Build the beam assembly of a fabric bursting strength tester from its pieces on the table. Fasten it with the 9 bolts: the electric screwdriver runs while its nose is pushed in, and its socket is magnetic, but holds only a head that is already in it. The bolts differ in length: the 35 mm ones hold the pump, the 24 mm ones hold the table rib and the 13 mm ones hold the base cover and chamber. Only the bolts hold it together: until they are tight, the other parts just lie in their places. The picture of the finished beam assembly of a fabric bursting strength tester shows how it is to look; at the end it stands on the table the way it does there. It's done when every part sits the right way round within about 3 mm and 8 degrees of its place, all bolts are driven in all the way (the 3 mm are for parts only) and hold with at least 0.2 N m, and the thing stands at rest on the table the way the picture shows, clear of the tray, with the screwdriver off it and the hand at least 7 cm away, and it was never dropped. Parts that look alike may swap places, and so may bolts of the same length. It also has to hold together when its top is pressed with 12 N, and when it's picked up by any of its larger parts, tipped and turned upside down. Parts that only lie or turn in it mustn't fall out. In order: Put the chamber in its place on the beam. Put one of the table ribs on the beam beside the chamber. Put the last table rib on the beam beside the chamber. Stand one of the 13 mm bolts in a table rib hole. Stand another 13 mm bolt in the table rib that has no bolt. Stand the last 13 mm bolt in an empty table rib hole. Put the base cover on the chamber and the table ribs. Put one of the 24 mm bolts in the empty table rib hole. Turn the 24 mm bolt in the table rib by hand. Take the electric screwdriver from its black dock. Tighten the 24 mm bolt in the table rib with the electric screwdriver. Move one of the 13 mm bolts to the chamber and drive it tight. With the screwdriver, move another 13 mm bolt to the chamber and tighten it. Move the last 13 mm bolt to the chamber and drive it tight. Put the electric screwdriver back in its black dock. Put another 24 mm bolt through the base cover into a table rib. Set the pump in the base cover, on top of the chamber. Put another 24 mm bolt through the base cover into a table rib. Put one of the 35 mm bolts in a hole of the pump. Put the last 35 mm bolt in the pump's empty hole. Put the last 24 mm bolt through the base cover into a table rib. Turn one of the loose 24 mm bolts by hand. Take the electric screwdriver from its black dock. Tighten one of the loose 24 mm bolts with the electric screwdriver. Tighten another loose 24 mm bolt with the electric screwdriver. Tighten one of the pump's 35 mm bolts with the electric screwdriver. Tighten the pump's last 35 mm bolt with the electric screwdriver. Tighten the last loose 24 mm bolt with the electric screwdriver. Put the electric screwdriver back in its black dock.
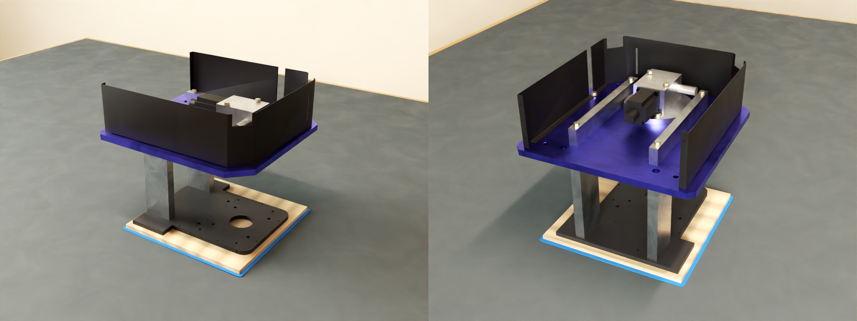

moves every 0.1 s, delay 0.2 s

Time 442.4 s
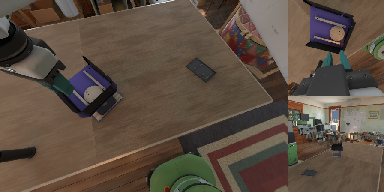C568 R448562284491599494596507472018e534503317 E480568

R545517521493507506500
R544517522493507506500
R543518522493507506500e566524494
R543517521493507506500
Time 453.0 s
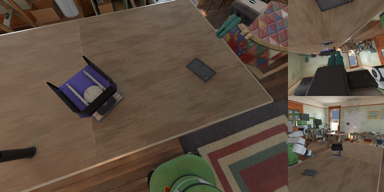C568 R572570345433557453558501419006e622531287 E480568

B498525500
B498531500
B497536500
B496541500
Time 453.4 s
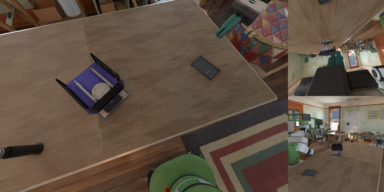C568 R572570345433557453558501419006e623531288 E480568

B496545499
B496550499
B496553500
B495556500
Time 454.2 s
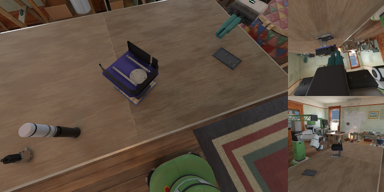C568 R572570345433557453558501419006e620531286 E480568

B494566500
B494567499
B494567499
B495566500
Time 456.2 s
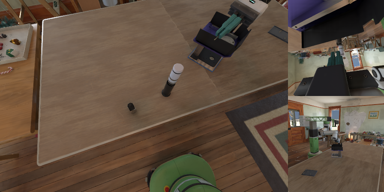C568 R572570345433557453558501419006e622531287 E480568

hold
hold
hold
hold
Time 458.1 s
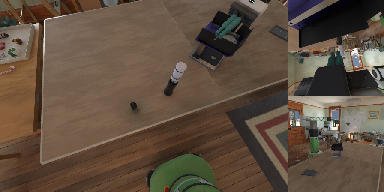C568 R572570345433557453558501419006e623531288 E480568

R515500508508500493500
R519499510513500489500
R521499512517499485500
R524500512520499482500
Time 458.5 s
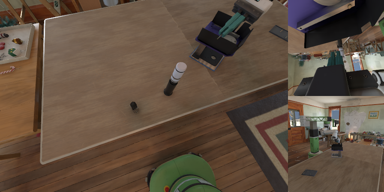C568 R579570349441571462559505419006e624528287 E480568

R525501513521499481500e515481482
R525502512521499481500
R524503512521498480500
R524503511521498480500
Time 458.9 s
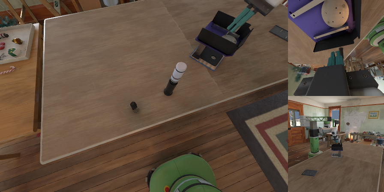C568 R590570355465593487563512423006e630521280 E480568

R524504511520498480500
R524505512520498480500
R523506513520498480500e509496483
R523507513520498480500
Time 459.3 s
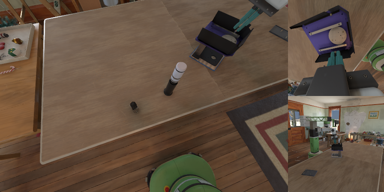C568 R599572359491599512569515429006e635518271 E480568

R523508512519499480500
R521509511517499482500
R517512509513499486500
R514513507508499490500
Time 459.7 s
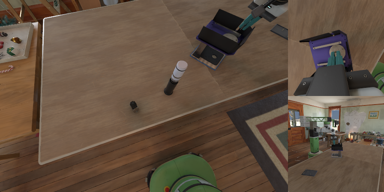C568 R608574364518591538574513434006e638518266 E480568

R508512504
R504510501e500504500
R501507500
R501504500
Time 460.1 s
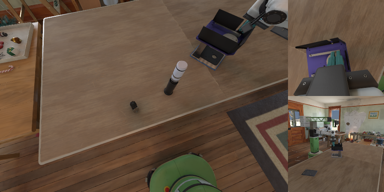C568 R612579366525586544576511436006e639522265 E480568

hold
hold
R500500500
hold
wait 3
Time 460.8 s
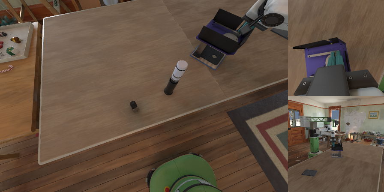C568 R613579366525586544576511436006e638522265 E480568

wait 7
R500500500
R501501500
R501502500
R500502500
R500502501
R500503501
R500504500
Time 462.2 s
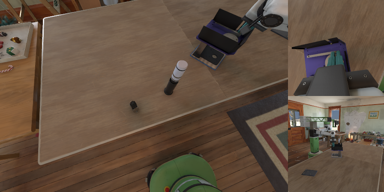C568 R613580367525586544576511436006e638523265 E480568

R500505500
R501505500
R501505500
R500504500
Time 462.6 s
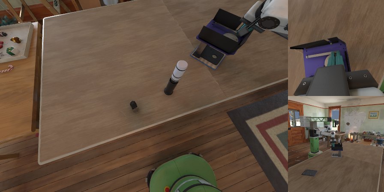C568 R613582367525586544576511436006e638525265 E480568

R500504500
R500504500
R500503500
R500502500
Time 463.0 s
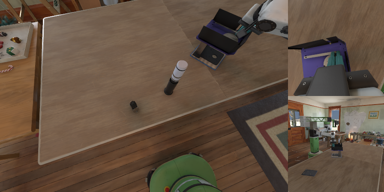C568 R613584367525586544576511436006e638526265 E480568

R500500500
hold
hold
hold
hold
hold
R500500500500500500514
R500500500500500500506
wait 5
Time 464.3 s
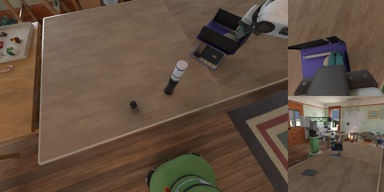C568 R613585367525586544576511436007e638526265 E480568

hold
hold
hold
R500499500
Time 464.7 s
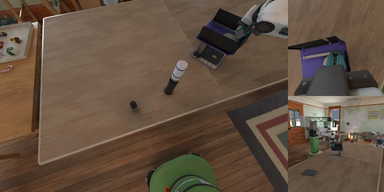C568 R613585367525586544576511436012e638526265 E480568

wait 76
R500497500
R500492500
R498483499
R495471498
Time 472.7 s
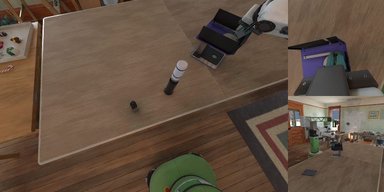C568 R613583367525586544576511436012e638525265 E480568

R486466495499497498500e500476503
R470473492498492494500
R456483491496486490540e491477517
R450492490493481487540
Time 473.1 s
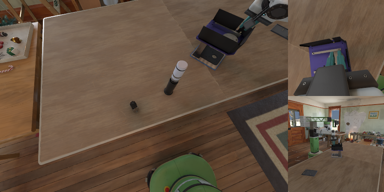C568 R606572365526586545580507440012e638518266 E480568

R448496489492478485540e482478529
R447499490491476484540
R447504490491476483540
R447508489490476483540e470485536
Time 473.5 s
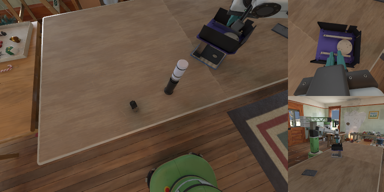C568 R581570360531584544594480473021e631508278 E480568

R448507487490476484540
R449507486490476484535e463486535
R450507486489477484500
R450507485489477483500
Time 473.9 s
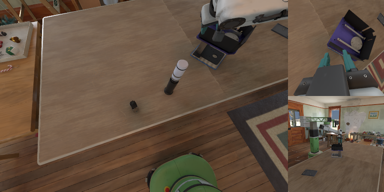C568 R562572355535583544591458506053e616502293 E480568

R450508484489477483500e452492532
R449508483488477484500
R451507481487477484500
R453508477487477484500e447497522
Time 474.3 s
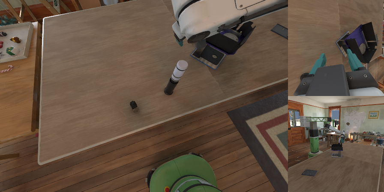C568 R540576348540580544569442543070e596499307 E480568

R455508472487477484500
R456507468487478483500
R457507465486478483500e444502513
R460508463486478484500e440495507
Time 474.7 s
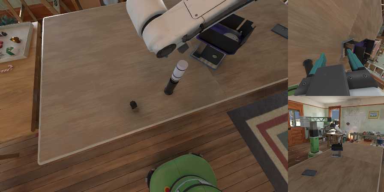C568 R520579336545578543534440573070e573499316 E480568

R463508460485478484500e439489501
R466507456485478484500
R469506454485478484500e446503497
R473507453484479484500e443496491
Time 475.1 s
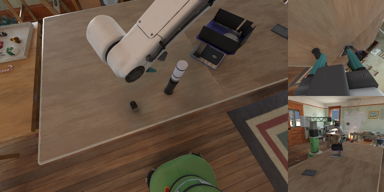C568 R503583317550575543488457590070e547497317 E480568

R476508453484479483500e444498488
R478510452484479484500e449509487
R479514453485482486500e448508483
R479518455488486488500e449510480
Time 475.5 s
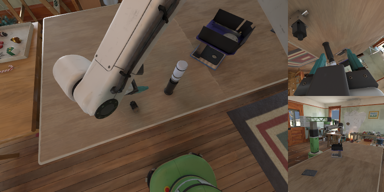C568 R493587296555572542452486587070e524498313 E480568

R481522463492491492500
R489527477495496496500
R496525489
R500518496
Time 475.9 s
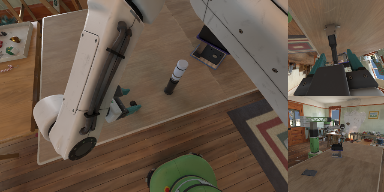C568 R486595283558571541442500581070e506505306 E480568

R500510499500500501500
R500505500e498501499
R500503501
hold
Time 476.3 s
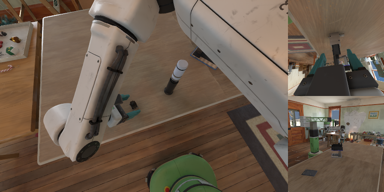C568 R486601282558571541442500581070e505510306 E480568

hold
hold
hold
hold
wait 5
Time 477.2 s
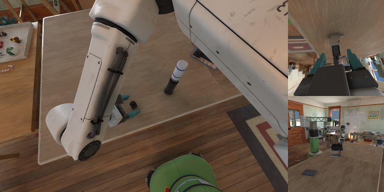C568 R486602283557571541442500581070e505510306 E480568

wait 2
R500502500
R499505500
R499511500
R501517501
R502520502
R501519501
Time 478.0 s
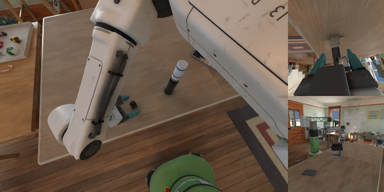C568 R486605283557571541442500581070e504514306 E480568

R500514500
R500509501
R500504500
hold
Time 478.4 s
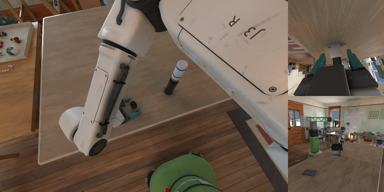C568 R486612283557571541442500581070e503519306 E480568

hold
R500500500500500500460
R500500500500500500460
R500500500500500500460
hold
R500499500500500500460
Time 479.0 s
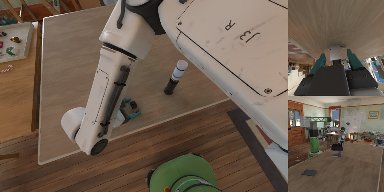C568 R486613283557571541442500581067e503519306 E480568

R500499500500500500460
R500500500500500500460
R500500500500500500460
hold
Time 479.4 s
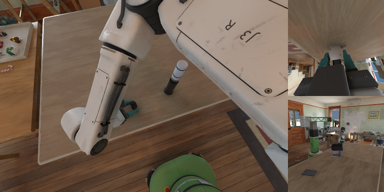C568 R486613283557571541442500581035e503519306 E480568

hold
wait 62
R500496500
R500491500e499491499
R499479500501500500500
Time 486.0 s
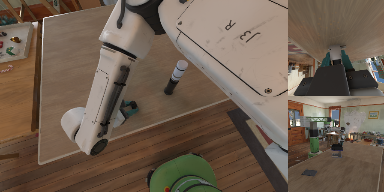C568 R486613283557571541442500581035e503519306 E480568

R499465500501501500500
R500455501503505503500
R500451502506512506500e513460503
R502452504509518508500
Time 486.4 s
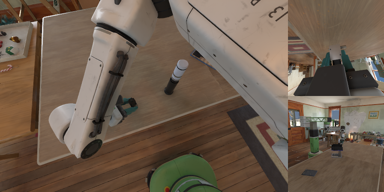C568 R486599283557572541444497583035e506508306 E480568

R505457505510522510500
R509463507511524510500e523465501
R509465510512524510500
R512467511512525509500
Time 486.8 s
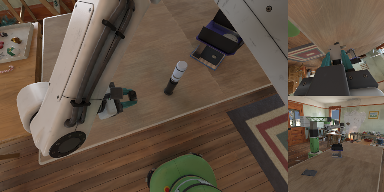C568 R488582286558575533473479594035e515492307 E480568

R516469513511525508500e533478504
R519472516511525508500e538485506
R522475519512525507500e542491508
R525479521512525506500e543493507
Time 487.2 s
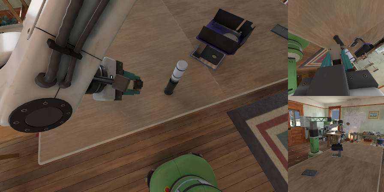C568 R494568291558577525512461591035e529482309 E480568

R528485522512525506500e542493505
R529489522512526505500e543500505
R528492522512526505500
R528496523511526504500
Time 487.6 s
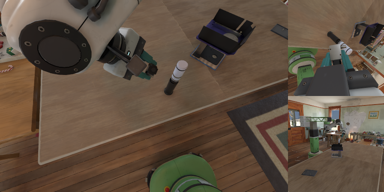C568 R506562301559579516548449571035e547480311 E480568

R530498523512526503500e533496498
R531502523512526502500e536509502
R532503523512526502500
R532503523511526501500
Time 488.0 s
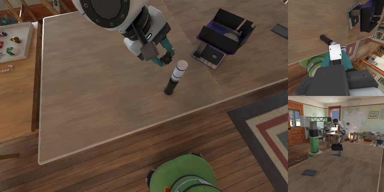C568 R518561311559580507573443537035e563480311 E480568

R532502524512526500500
R532502524512526500500
R534501522512526499500
R535500520512526498500
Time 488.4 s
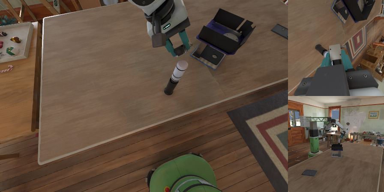C568 R534563323559581496580441491035e575480309 E480568

R533500520512525498500e526509496
R531501520511525497500
R531502521511526496500
R530501521512526496500
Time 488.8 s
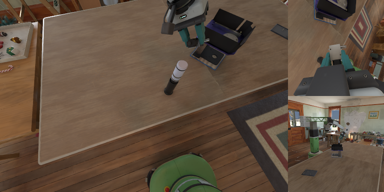C568 R547564330559580488569443457035e585482306 E480568

R531500521512526495500
R530499520512525494500
R530500519511525494500
R531501518511525493500
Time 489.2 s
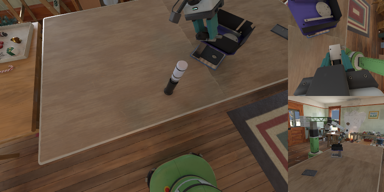C568 R560564339558579479542449425035e590483305 E480568

R532502518511525492500
R532502518512525491500e500503501
R532502518512524491500
R530502517511524490500
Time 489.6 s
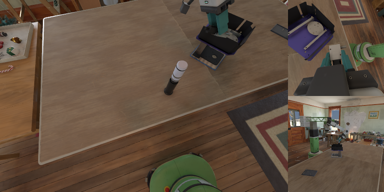C568 R576565348557576469499463407035e591485305 E480568

R529503516511524489500
R527505516511524489500
R528506517511523488500
R529510519510522488500
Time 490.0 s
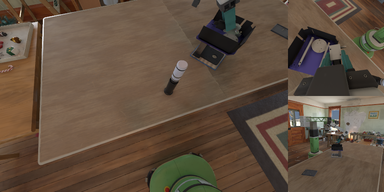C568 R587567355556573461465478409035e591489307 E480568

R530514522509519489500e489525512
R527520519507514492500
R521526514504507495500
R512524507502503498500
